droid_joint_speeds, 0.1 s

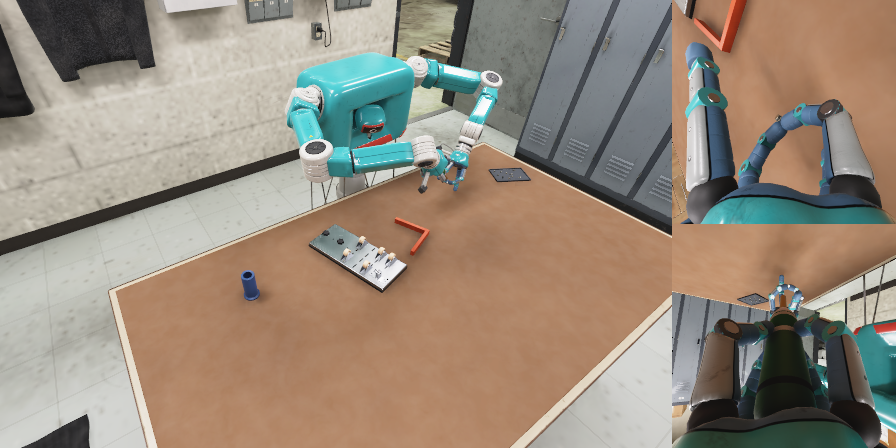R joints 75 46 -59 89 -56 66 73, 466 -43 245, -21 73 -65, -85 18 49, 27, tips 0 -21 121, 22 0 122, 0 19 123, -19 0 122. L joints 58 65 -74 120 -102 36 -113, 405 132 81, 16 -63 -76, -99 -9 -14, 0, tips 0 6 110, 83 0 119, 0 -5 110, -76 0 122. Torso joints 410. Base. Camera 1071 -954 895, -60 48 -65, 63 78 0

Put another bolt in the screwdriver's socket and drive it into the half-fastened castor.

[0.01, -0.04, 0.02, -0.05, -0.01, 0.08, -0.20, 0.90, 0.000, 0.000, 0.000, 0.000, 0.000, 0.000, 0.000, 0.000, 0.000, 0.000, 0.000, 0.000, 0.20, -0.16, 0.07, -0.05, 0.05, 0.17, 0.17, 1.00, 0.000, 0.000, 0.000, 0.000, 0.000, 0.000, 0.000, 0.000, 0.000, 0.000, 0.000, 0.000, 0.000, 0.000, 0.000, 0.00]
